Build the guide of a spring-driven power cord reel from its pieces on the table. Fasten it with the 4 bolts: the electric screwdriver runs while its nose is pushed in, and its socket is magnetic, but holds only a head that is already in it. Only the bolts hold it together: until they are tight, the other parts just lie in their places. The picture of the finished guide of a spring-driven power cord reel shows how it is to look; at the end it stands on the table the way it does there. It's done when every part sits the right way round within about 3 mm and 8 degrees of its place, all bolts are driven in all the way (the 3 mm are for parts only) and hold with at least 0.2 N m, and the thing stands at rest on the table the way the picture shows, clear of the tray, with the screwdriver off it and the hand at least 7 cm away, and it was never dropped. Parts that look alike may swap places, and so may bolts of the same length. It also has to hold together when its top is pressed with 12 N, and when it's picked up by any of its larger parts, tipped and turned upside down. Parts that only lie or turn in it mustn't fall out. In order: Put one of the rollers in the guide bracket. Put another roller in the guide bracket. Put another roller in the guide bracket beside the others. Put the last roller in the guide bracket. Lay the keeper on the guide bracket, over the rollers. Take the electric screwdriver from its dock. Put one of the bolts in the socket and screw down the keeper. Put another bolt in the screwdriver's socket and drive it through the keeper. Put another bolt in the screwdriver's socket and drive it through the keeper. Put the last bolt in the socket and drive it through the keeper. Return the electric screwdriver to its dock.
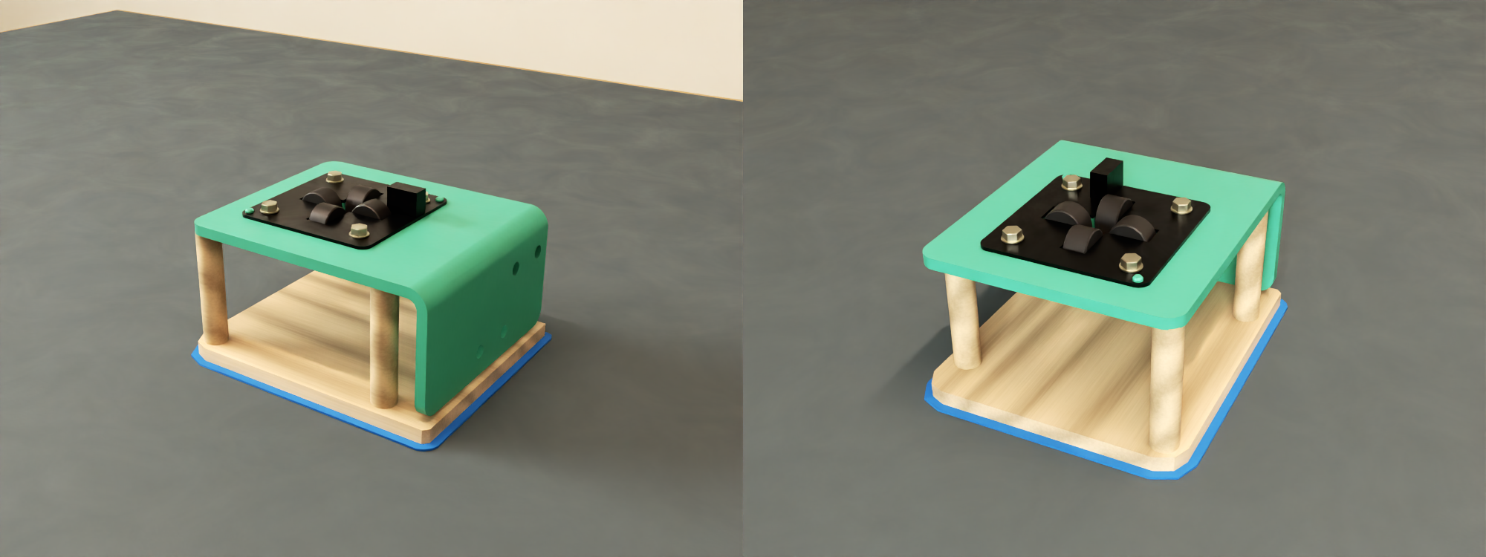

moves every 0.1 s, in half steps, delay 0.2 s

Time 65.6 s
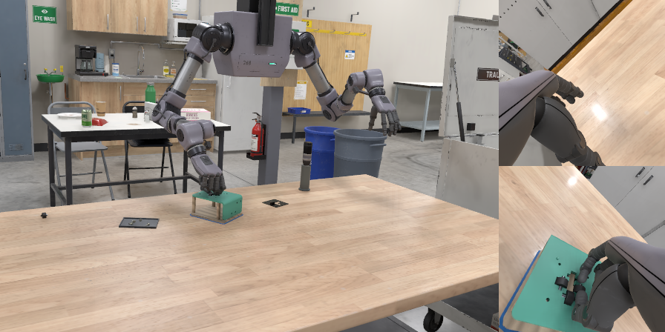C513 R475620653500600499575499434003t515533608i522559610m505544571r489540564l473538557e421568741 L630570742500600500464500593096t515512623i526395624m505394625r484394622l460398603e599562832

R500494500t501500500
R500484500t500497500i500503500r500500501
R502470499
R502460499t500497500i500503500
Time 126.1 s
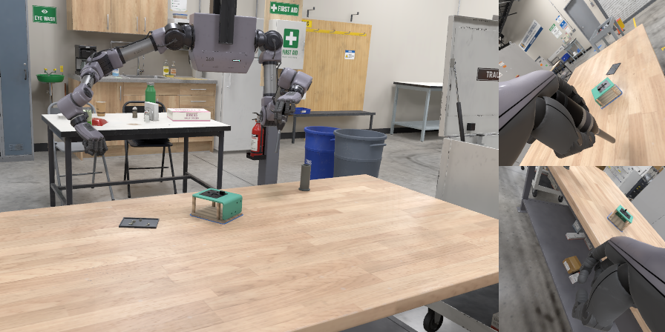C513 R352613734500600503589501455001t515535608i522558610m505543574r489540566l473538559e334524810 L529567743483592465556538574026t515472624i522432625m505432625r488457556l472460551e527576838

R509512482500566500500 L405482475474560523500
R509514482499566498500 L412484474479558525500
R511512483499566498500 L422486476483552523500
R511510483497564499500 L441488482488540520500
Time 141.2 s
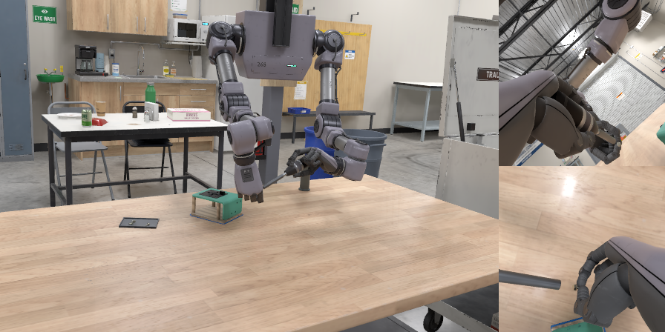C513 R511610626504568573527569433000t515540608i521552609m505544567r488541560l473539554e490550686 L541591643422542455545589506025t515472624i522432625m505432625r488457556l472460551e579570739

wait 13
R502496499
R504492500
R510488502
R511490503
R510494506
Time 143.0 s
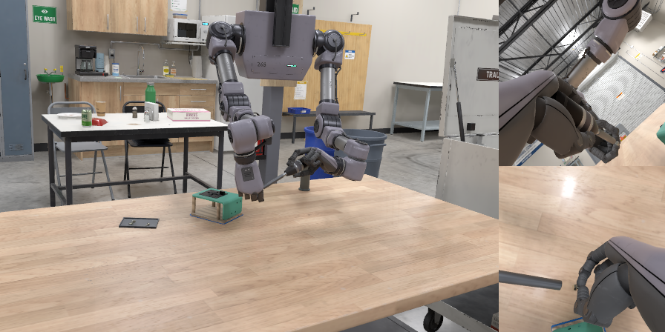C513 R511609626504568573527569433000t515540608i521552609m505544567r488541560l473539554e491550686 L541591643421542455545589506025t515472624i522432625m505432625r488457556l472460551e579570739

R511494508502500499500
R510494506
R507494501
hold
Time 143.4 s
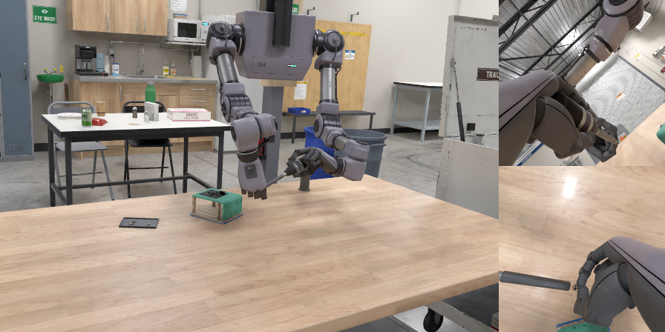C513 R514607628504568573528570434000t515540608i521552609m505544567r488541560l473539554e492551687 L541591643421542455545589506025t515472624i522432625m505432625r488457556l472460551e579570739

R502498499
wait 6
R500498500 Lt503469487
R503498501
hold
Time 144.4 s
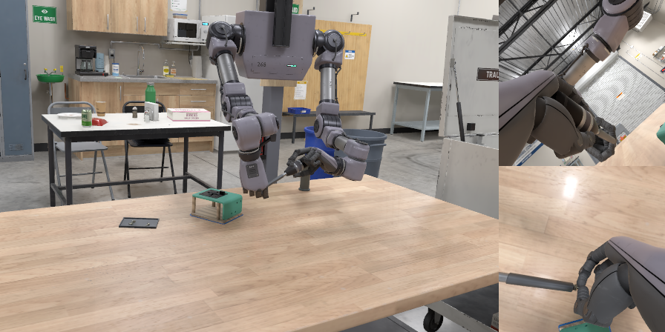C513 R514607628504568573528570434000t515540608i521552609m505544567r488541560l473539554e492551687 L541591643422542455545589506025t515472624i522432625m505432625r488457556l472460551e579570739

R503500501 Lt504469488
R503498501
R503498501494504497500
R501498502484510491500
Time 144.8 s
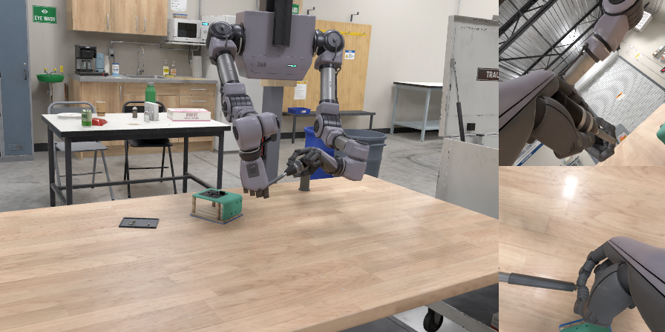C513 R515607628504568573528570434000t515541608i521552609m505544567r488541560l473539554e493551687 L541591643421542455545589506025t514472624i522432625m505432625r488457556l472460551e579570739

R499500503476514485500
R497500504474514484500
R496498502474514484500
R496498502476514485500
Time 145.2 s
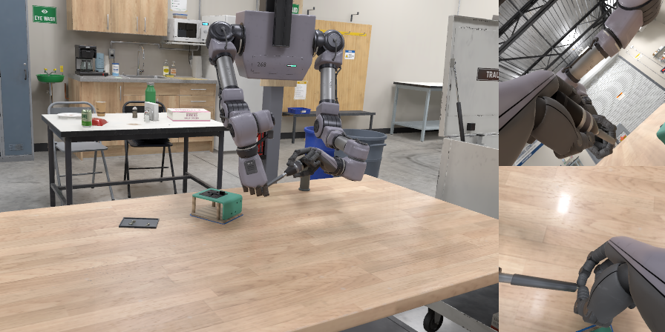C513 R515607628517578561527556422000t515541608i521552610m505544567r488541560l473539554e489560697 L541591643422542455545589506025t514473624i522432625m505432625r488457556l472460551e579570739

R497500504475516484500
R499500503474516484500
R499502503474514484500
R498502501476514485500
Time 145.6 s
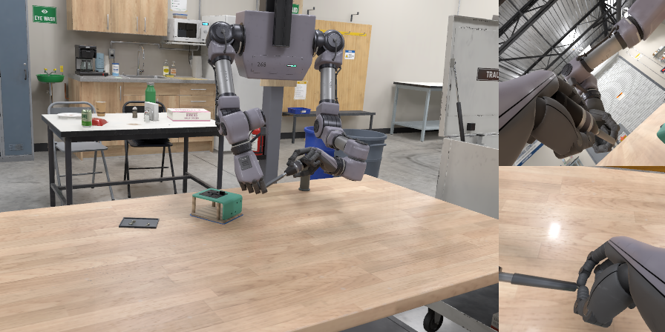C513 R515607628531585543523537410000t515540608i521552610m505544567r488541560l473539554e485568709 L541591643421542455545589506025t514472624i522432625m505432625r488457556l472460551e579570739

R496500502476514485500
R496500502474514484500
R497500504474514484500 Lt505469488
R499500503474514484500
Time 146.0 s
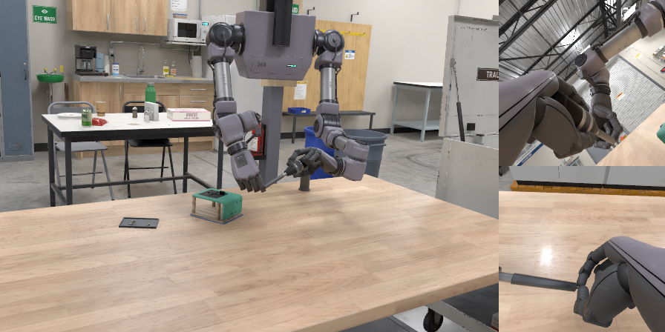C513 R516607627544587523516517403000t515540608i521552610m505544567r488541560l473539554e481573720 L541591643422542455545589506025t514472624i522432625m505432625r488457556l472460551e579570739

R499500503475514484500
R499502503475516484500i500495497r500501499
R499502503474516484500
R499502503474516484500
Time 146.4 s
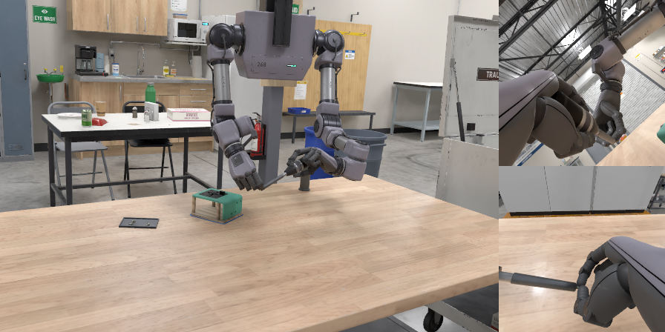C513 R516607627555584502507498400000t515540608i521552610m505544567r488541560l473539554e479576731 L541591643421542455545589505025t515472624i522432625m505432625r488457556l472460551e579570739

R499502503474514484500
R499500503474514484500
R499498503480512488500
R500498500
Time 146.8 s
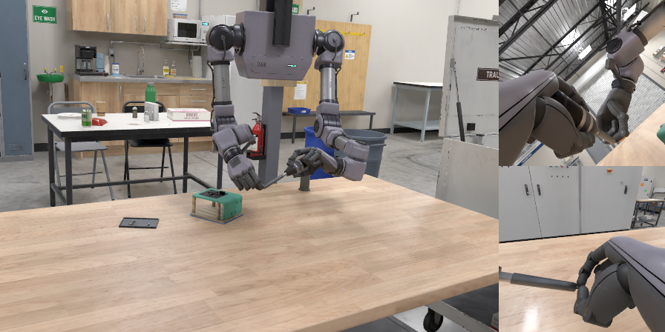C513 R516606627563575479495478403000t515540608i521552610m505544567r488542559l473539554e478577741 L541591643421542455545589505025t515472624i522432625m505432625r488457556l472460551e579570739

Rm500501499l500500499
R501500497
R499502498
R497504499
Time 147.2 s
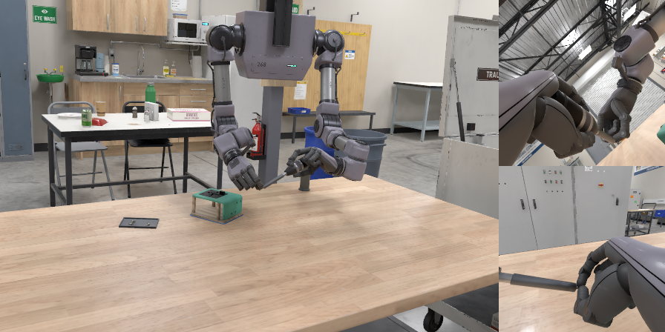C513 R516606627564573475492474404000t515540608i521552610m505544567r488542559l473539553e479577743 L541591643421542455545589505025t515472624i522432625m505432625r488457556l472460551e579570739

R496502497l500500501
Rt501503499
Ri500496497m500499501
hold
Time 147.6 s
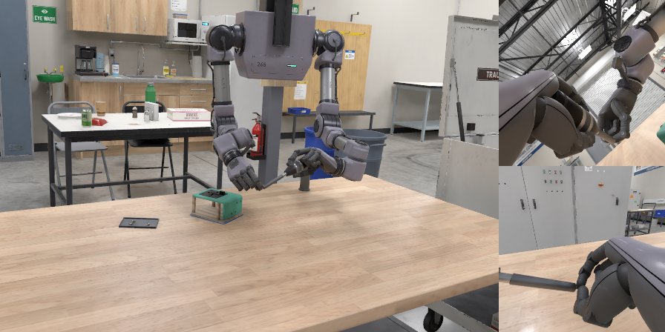C513 R515606626564573475492474404000t515540608i521551610m505545566r488542559l473539554e478577743 L541592643422542455545589506025t515472624i522432625m505432625r488457556l472460551e579570739

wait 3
R500500500
Rt500501500i500499499
Rt500499500i500501500
R500500500
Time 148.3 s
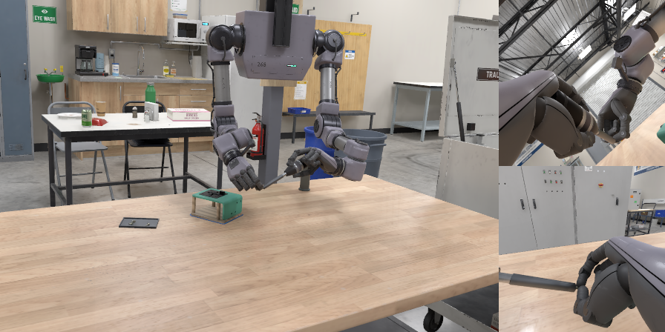C513 R516606626564573475492474404000t515540608i521552610m505544567r488542559l473539554e478577743 L541591643422542455545589506025t515472624i522432625m505432625r488457556l472460551e579570739

Rt500499500i500501500
Rt500499500i500501500
Rt500497500i500503500
Rt500493500i500507500m500500501r500499501l500500501
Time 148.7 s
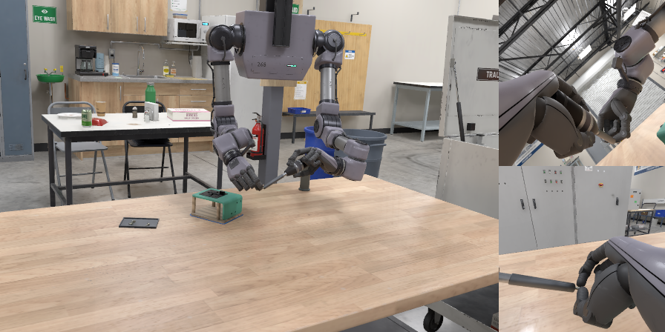C513 R516606626564573475492474404000t515539608i521553610m505544567r488542559l473539554e478577743 L541591643422542455545589506025t515472624i522432625m505432625r488457556l472460551e579570739

Rt501492500i501509500m500500504r500499504l500499503
Rt501495500m500500505r500499505l500499504
Rt500498500m500500505r500499505
Ri500501500l500499502
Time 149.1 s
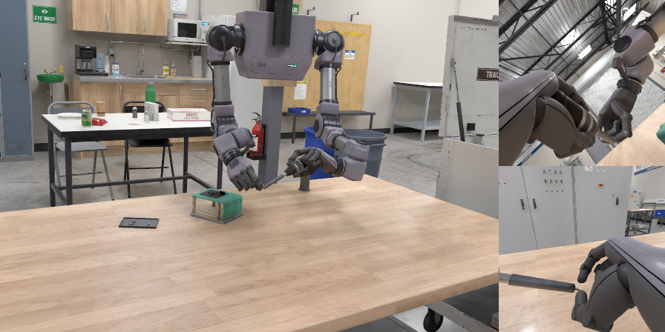C513 R516606626564573475492474404006t516531608i522561610m505543571r489541562l473538557e478577743 L541591643422542455545589506025t515472624i522432625m505432625r488457556l472460551e579570739

Rm500500502
Rr500500501l500500501
hold
R497502499
R494504497 Li499515496
R487508493
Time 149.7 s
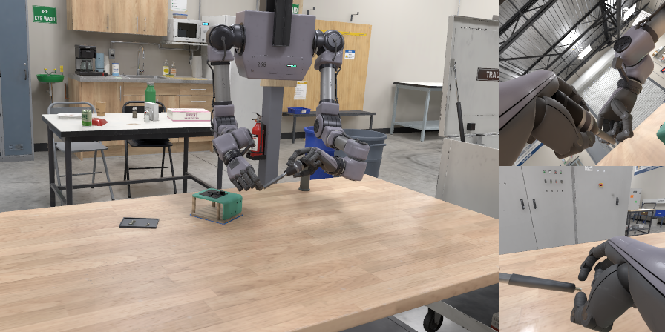C513 R515607626564573475492474404007t515531609i522562610m505543574r489540566l473538559e478577743 L541591643422542455545589506025t515472624i522432625m505432625r488457556l472460551e579570739

R483508489
R485506490
hold
hold
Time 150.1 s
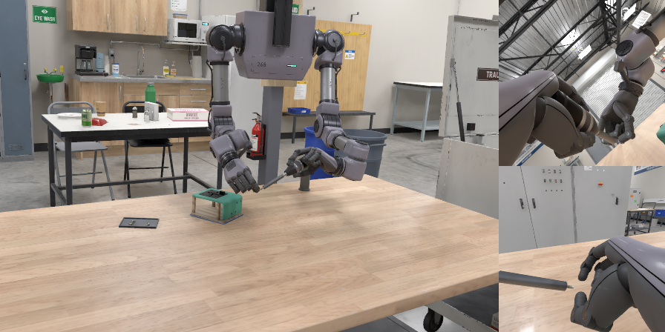C513 R512608625564573475492474404007t515531609i522562610m505543574r489540566l473538559e475577741 L541591643421542455545589506025t515472624i522432625m505432625r488457556l472460551e579570739

hold
hold
hold
hold
hold
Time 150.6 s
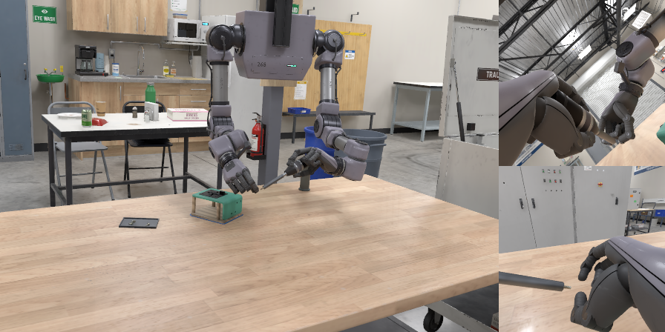C513 R512608625564573475492474404007t515531609i522562610m505543574r489540566l473538559e475577741 L541591643422542455545589506025t515472624i522432625m505432625r488457556l472460551e579570739

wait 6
Ri500499500
R496502497t500501500i500498500 L503498501
R494504497t501503499i500497499 L506494503
R487506493502494504500t501506498i500495498m500500497r500500497l500500498 L516492509501498497500
R482510491503488510500t501507497i500494497 L529490516503498496500
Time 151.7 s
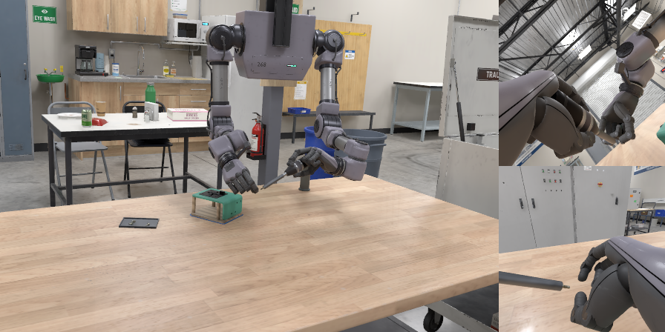C513 R512609624564573475492474404005t515532608i522561610m505543574r489540566l473538559e474577740 L542591643422542455545589506025t515472624i522432625m505432625r488457556l472460551e580570739

R474514489506476520500m500500497r500500497l500500497 L547486525507496492500
R469520489510464527500t500504499i500497499m500500497r500500497 L562484533512494485500
R468522490509456534500t499496503i500504503m500500499r500500499l500500499 L575482539516490478500
R468522490507452539500i500504503m500500504r500500504l500500503 L583484542519488476500
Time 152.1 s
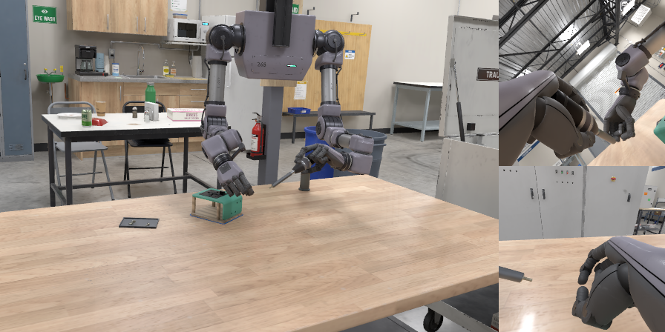C513 R506612623557582489511479403000t516539606i522555607m505543570r489540562l473538556e466576732 L552589648426550455551585512025t515472624i522432625m505432625r488457556l472460551e584573747

R468524492505448543500 L591484544523486474500
R469524494500446543500 L595484543524486473500
R472522494496450540500 L594482541523486474500
R475522495495456537500 L594486541524488476500
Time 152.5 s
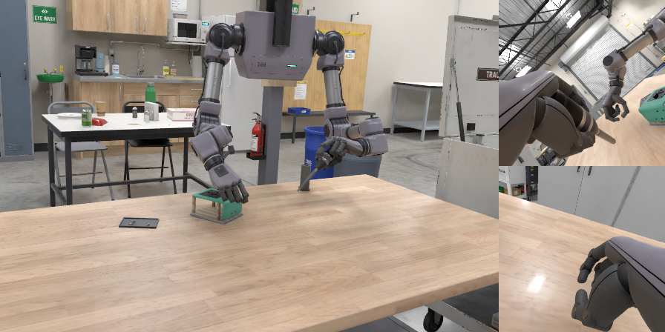C513 R498618622530595508551491414002t515534609i522559610m505543574r489540566l473538559e463573718 L571586658442570458564571530025t515472624i522432625m505432625r488457556l472460551e596575760

R480518497493464529500 L595486543525488475500
R487512500494476519500 L591486540528486476500
R491508500497488511500 L590486541528486476500
L589486539527488479500t504469488
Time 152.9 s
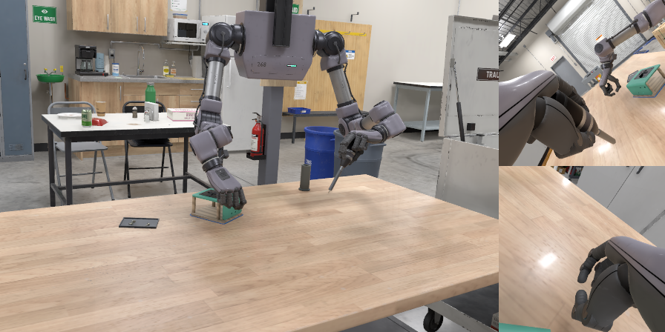C513 R493622622507599509572501431002t515534609i522559610m505543574r489540566l473538559e465571712 L592584667460586468571551548025t515472624i522432625m505432625r488457556l472460551e613570769

L587484536525488480500
R502498499500500500500 L579486533525488482500
L560490527520492487500
L542494519513494491500
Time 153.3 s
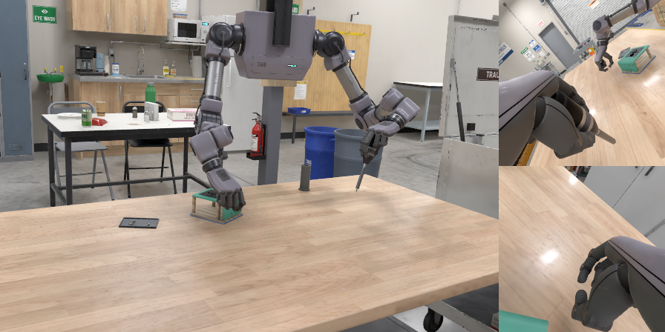C513 R493623622505600508574502432002t515534609i522559610m505543574r489540566l473538559e465570712 L611581676476596483572529563025t515472624i522432625m505432625r488457556l472460551e629561774

L523496508506496494500
L508498502504498498500
hold
hold
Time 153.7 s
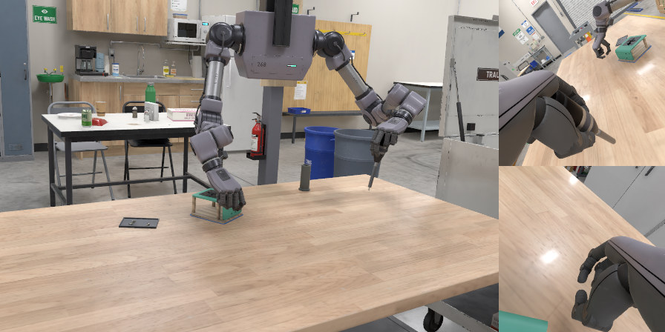C513 R493623622505600508574502432002t515534609i522559610m505543574r489540566l473538559e465570712 L617581678481597489571522567025t515472624i522432625m505432625r488457556l472460551e634557776

hold
hold
B499494494
R500500500 B496484482
R493500499 B492472468
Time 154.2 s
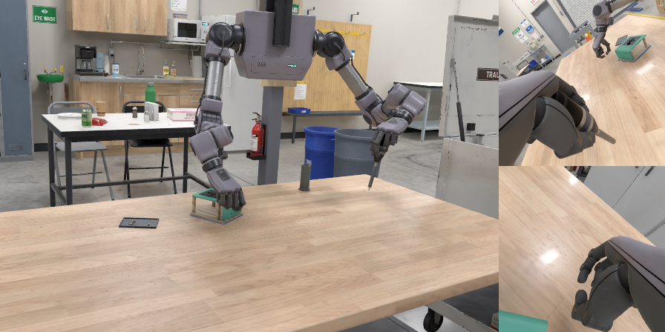C513 R492623622505600508574502432002t515534609i522559610m505543574r489540566l473538559e464570712 L617581678481598489571522567025t515472624i522432625m505432625r488457556l472460551e633557775

B489461455
B486451445
B483444437
B481440432
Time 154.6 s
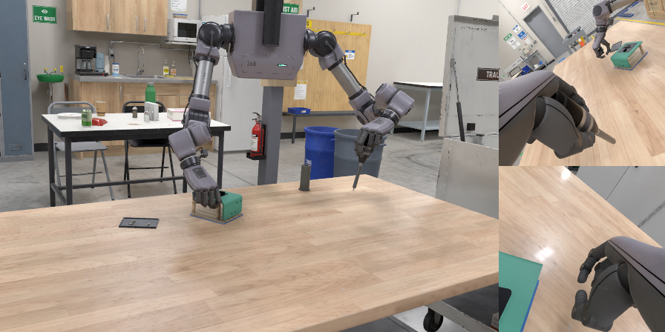C513 R463623626506600508566502425002t515534609i522559610m505543574r489540566l473538559e441571721 L593581669480598491578522559025t515472624i522432625m505432625r488457556l472460551e616557761

B481438429
B481439429
B482441431
B483446438
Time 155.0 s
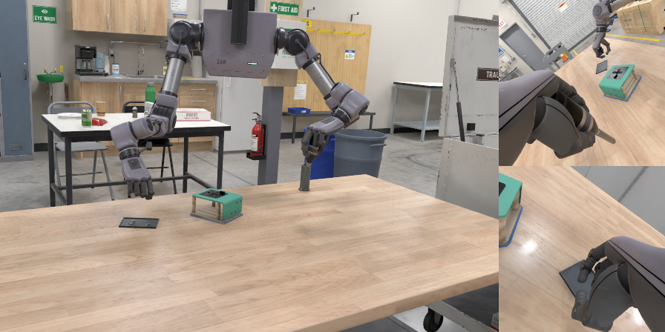C513 R408623643508600506549502413002t515534609i522559610m505543574r489540566l473538559e406571741 L544581659478598496588522542025t515472624i522432625m505432625r488457556l472460551e585558744

B486454447
B490465459
Li499516495 B494476471
Li499516495 B497487486
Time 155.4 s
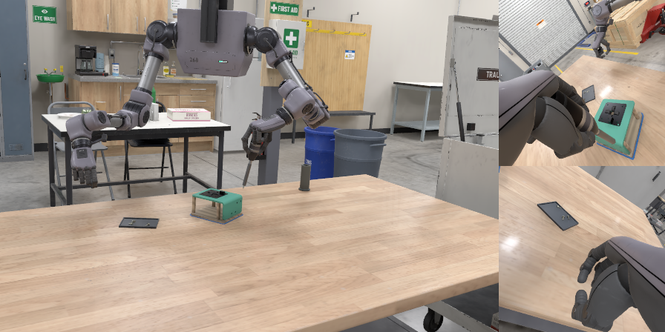C513 R364623668509600505533502406002t515534609i522559610m505543574r489540566l473538559e382571762 L500581659478597500594522525025t515472624i522432625m505432625r488457556l472460551e559558736

Li499516495
hold
Li499515495
hold
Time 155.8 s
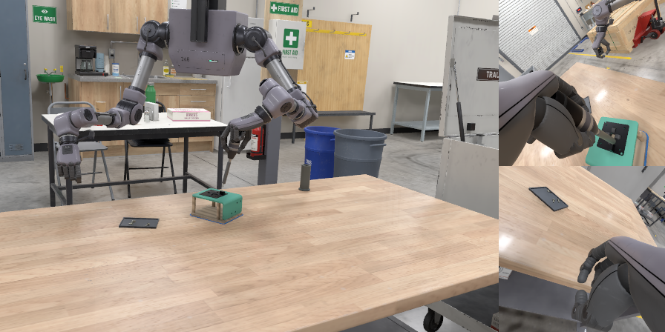C513 R356623673509600505530502405002t515534609i522559610m505543574r489540566l473538559e378571765 L492581660478598500595522522025t515472624i522432625m505432625r488457556l472460551e555557735

Li499515495
hold
hold
hold
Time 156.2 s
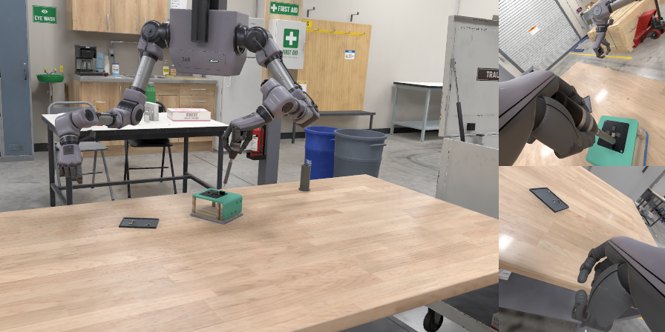C513 R356623673509600505530502405002t515534609i522559610m505543574r489540566l473538559e378571765 L492581659478597500595522522025t515472624i522432625m505432625r488457556l472460551e555557735

hold
Lt503470488
hold
Li499515496
Li499515496
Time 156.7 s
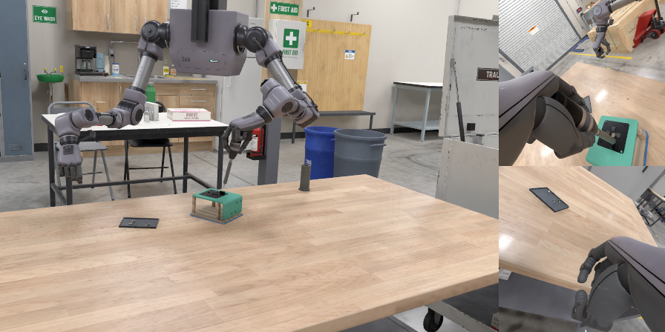C513 R356623673509600505530502405002t515534609i522559610m505543574r489540566l473538559e378571765 L492581659478597500595522522025t515472624i522432625m505432625r488457556l472460551e555557735

Li499515496
Li499515495
L500502500i499515495
L503514501i499515495
L503522501t504469488
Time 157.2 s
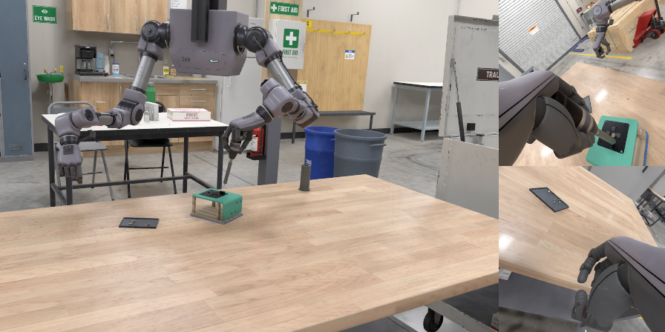C513 R356623673509600505530502405002t515534609i522559610m505543574r489540566l473538559e378571765 L492581659478597500595522522025t514472624i522432625m505432625r488457556l472460551e555558735

L503520501i499515496
L502512499i499515496
L502504499
L500500500i499515495
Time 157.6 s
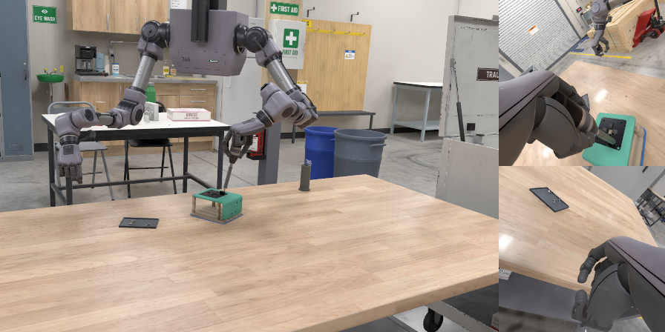C513 R356623673509600505530502405002t515534609i522559610m505543574r489540566l473538559e378571765 L493585660478597500595522522025t514472624i522432625m505432625r488457556l472460551e554559737

Lt505470488i499515495
Li499515495
hold
hold
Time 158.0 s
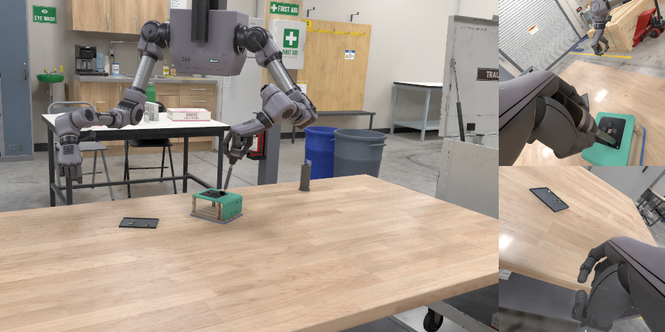C513 R356623673509600505530502405002t515534609i522559610m505543574r489540566l473538559e378571765 L493586660478597500595522522025t515472624i522432625m505432625r488457556l472460551e554559737

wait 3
L500500500
L500504500
L500506500
hold
L502500499
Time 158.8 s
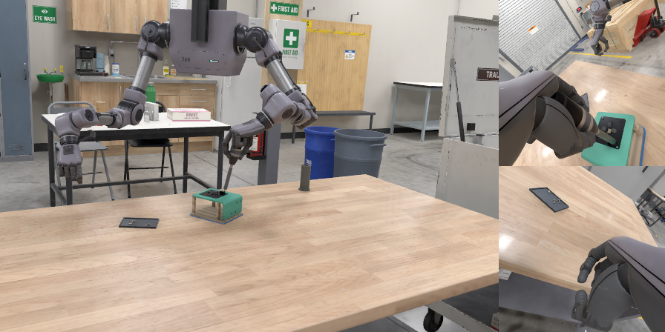C513 R356623673509600505530502405002t515534609i522559610m505543574r489540566l473538559e378571765 L493586660478597500595522522025t515472624i522432625m505432625r488457556l472460551e554559737

L503500501
L504500500
L505500502
L498500501500500496500
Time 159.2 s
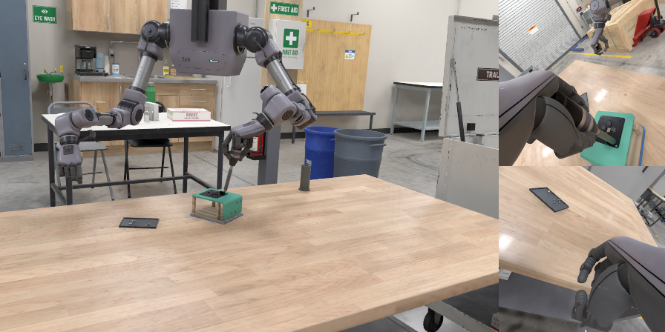C513 R356623673509600505530502405002t515534609i522559610m505543574r489540566l473538559e378571765 L493587660478597500595522522025t515472624i522432625m505432625r488457556l472460551e554559737

L487498500501500488500t504470488i499516495
L475498500501500481500i499516495
L470496500501500477500i499516495
L471496502499500478500
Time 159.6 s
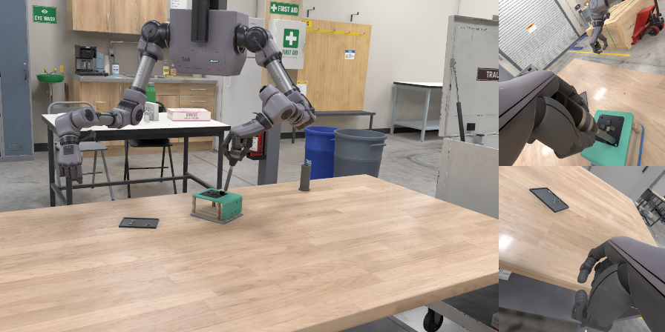C513 R356623673509600505530502405002t515534609i522559610m505543574r489540566l473538559e378571765 L492587660482598500596517522025t515472624i522432625m505432625r488457556l472460551e547563736

L473496501499500480500
L482496500500500487500i499516496
Li499516496
Li499515496
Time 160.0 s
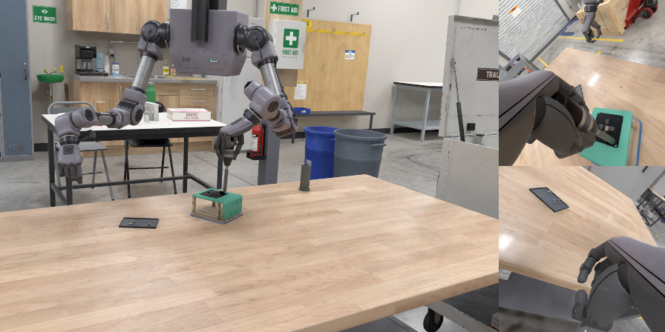C513 R356623673509600505530502405002t515534609i522559610m505543574r489540566l473538559e378571765 L486587660497600500597503522025t515472624i522432625m505432625r488457556l472460551e531570734

Li499515495
Li499516495
L500498500502500499500i499516495
L500502500i499515495
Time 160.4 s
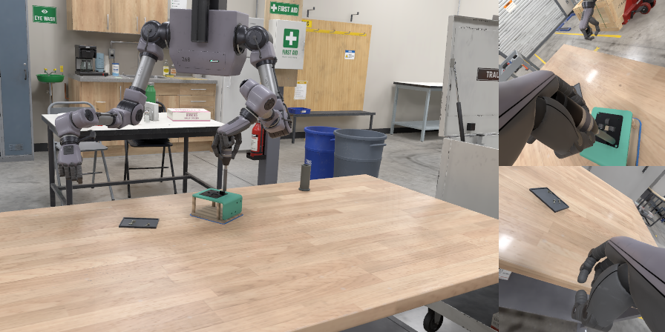C513 R356623673509600505530502405002t515534609i522559610m505543574r489540566l473538559e378571765 L486587660498600500598502522025t515472624i522432625m505432625r488457556l472460551e530570734

L500506500i499515495
L500510500i499515495
L500510500i499515495
L501510502i499515495
